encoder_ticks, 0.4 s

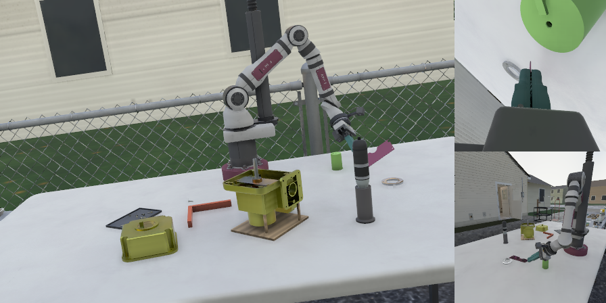R joints -98 47 117 -97 58 -81, 133 382 812, 74 17 -65, -61 58 -54, 0. Camera 1689 -28 1258, -97 -2 -23, 2 99 -14
931,2587,3381,943,2708,1126,0

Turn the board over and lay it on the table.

924,2592,3380,936,2725,1594,0
